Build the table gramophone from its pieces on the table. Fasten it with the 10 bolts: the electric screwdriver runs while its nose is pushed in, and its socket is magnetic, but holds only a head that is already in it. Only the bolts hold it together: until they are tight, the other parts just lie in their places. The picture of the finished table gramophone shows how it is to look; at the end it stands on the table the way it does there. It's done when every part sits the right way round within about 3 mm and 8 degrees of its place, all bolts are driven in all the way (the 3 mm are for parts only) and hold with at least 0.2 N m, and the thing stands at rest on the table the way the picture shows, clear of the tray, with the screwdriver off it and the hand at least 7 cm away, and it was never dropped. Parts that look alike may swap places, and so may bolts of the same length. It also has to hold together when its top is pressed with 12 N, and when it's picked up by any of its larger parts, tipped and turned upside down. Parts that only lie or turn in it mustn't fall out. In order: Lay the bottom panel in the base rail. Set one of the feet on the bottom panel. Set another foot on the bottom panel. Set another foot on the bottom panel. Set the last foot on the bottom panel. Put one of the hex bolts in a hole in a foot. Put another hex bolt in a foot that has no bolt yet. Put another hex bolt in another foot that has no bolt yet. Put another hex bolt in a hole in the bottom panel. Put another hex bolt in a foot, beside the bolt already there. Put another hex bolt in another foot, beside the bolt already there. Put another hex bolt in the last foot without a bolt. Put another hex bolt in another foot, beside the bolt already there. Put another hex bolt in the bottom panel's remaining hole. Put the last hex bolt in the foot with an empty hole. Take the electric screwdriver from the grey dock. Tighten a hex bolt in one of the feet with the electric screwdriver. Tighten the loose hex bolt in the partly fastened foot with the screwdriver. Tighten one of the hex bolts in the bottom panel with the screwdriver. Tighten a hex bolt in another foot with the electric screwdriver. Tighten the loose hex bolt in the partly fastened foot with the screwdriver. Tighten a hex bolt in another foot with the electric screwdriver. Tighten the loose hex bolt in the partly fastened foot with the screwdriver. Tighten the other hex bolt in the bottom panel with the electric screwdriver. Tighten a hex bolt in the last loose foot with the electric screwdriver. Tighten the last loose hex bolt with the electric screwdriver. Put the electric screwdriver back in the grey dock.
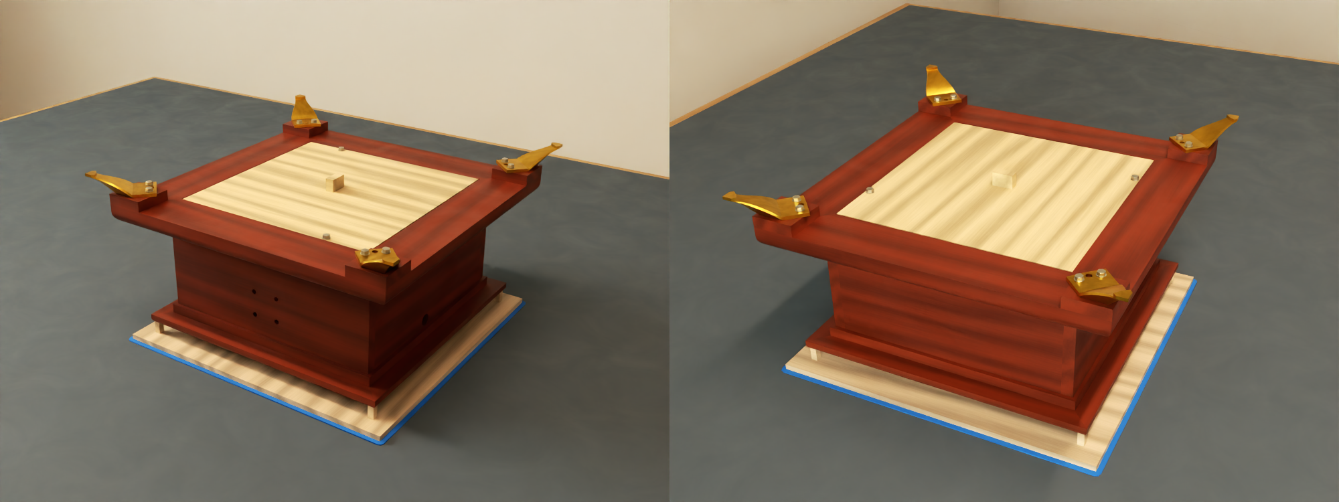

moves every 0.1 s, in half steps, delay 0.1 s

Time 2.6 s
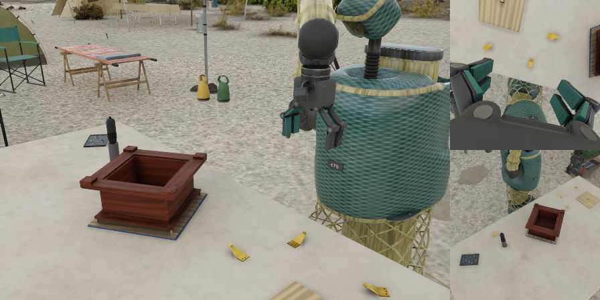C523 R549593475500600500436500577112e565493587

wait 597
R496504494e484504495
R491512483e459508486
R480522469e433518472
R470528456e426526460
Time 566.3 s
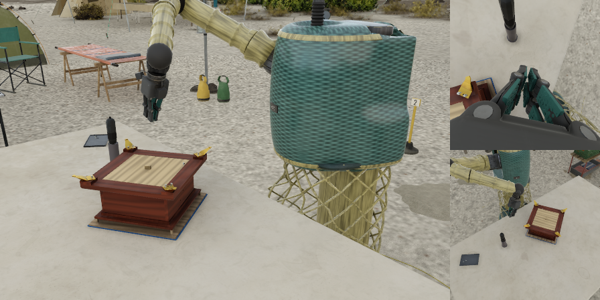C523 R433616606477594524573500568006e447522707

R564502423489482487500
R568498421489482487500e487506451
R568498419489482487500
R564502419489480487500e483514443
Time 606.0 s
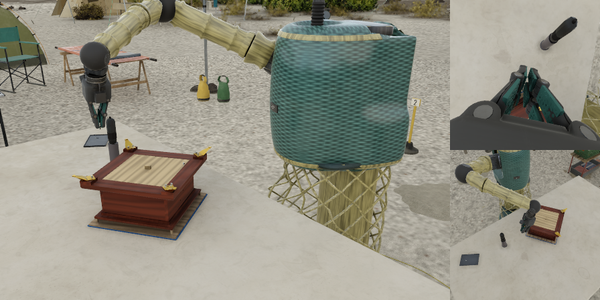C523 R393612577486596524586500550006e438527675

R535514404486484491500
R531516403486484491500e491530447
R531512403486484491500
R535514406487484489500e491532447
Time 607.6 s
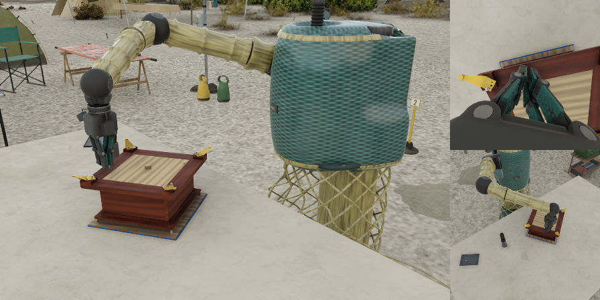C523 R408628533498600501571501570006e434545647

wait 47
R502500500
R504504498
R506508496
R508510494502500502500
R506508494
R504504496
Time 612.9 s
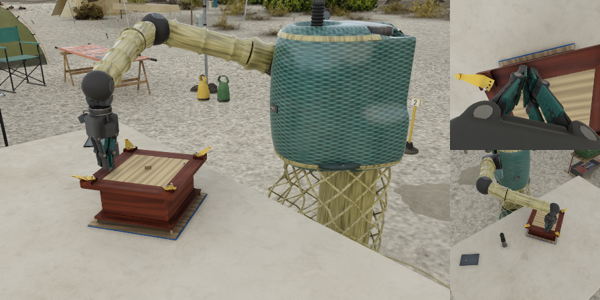C523 R410630532497600502571501570006e434545646

R502504500
R500504502
R500504500
hold
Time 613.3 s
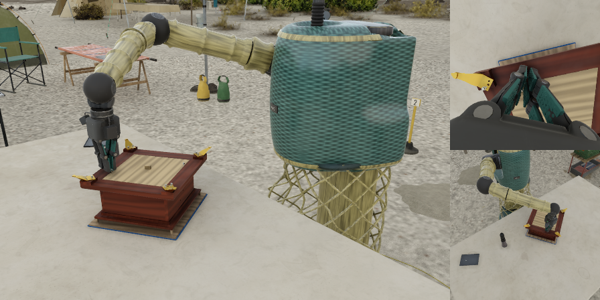C523 R410631532497600502571501570006e434545646

R502502498
R502504498498500498500
R500504498494500496500
R500504500494500494500e491520516
R500504502494500494500
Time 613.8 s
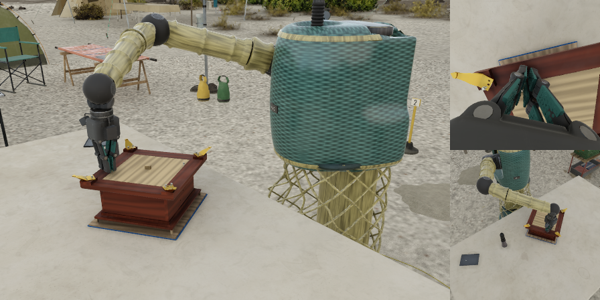C523 R410631532498600500572501570006e434546647

R500504500494500494500
R500504500494500496500
hold
R500502500500500498500
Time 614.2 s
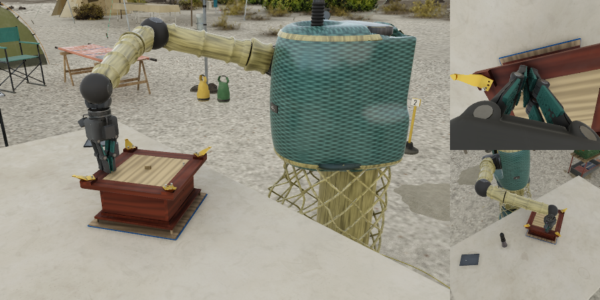C523 R410632532502600496572501570006e432550650

hold
hold
hold
hold
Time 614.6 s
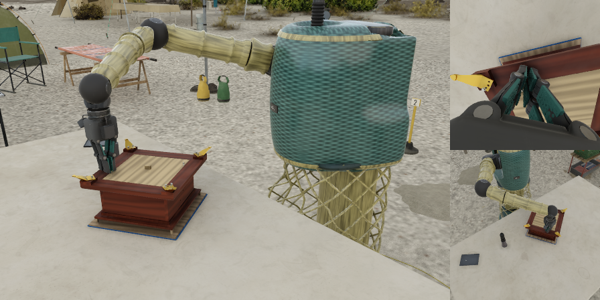C523 R410632532503600495572501570006e432550650

hold
hold
hold
hold
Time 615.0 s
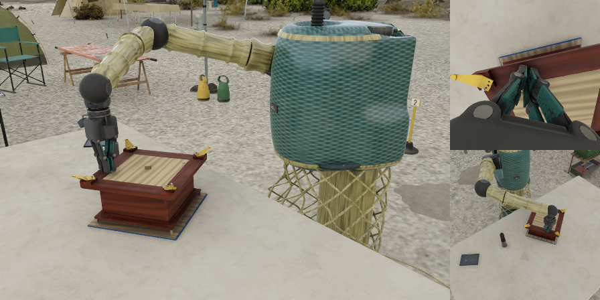C523 R410632532503600495572501570006e432550650

hold
hold
hold
hold
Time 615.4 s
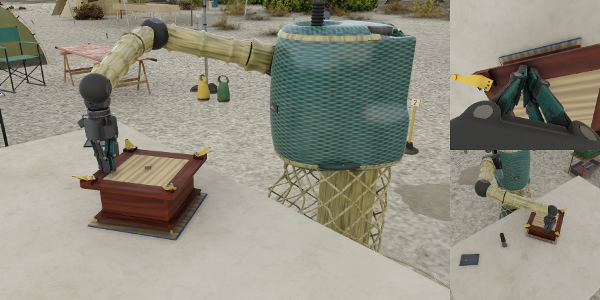C523 R410632532503600495572501570006e432550650

hold
hold
hold
hold
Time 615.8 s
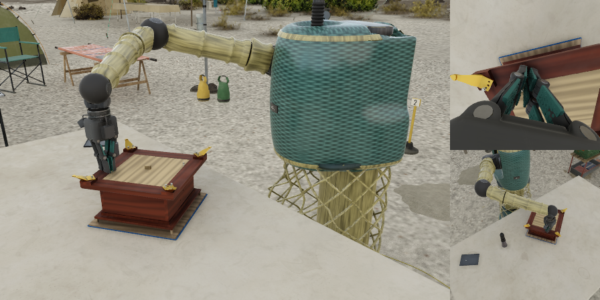C523 R410632532503600495572501570006e432550650

hold
hold
hold
hold
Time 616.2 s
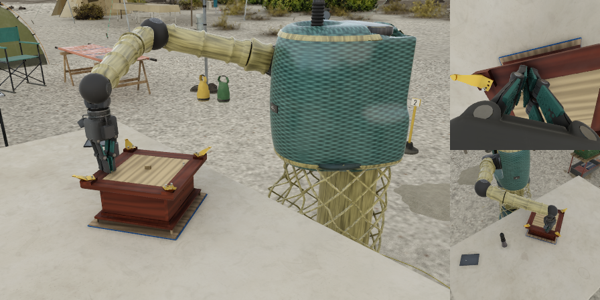C523 R410632532503600495572501570006e432550650

hold
hold
hold
hold
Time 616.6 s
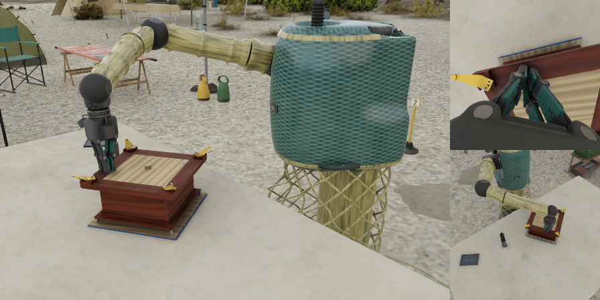C523 R410632532503600495572501570006e432550650

hold
hold
hold
hold
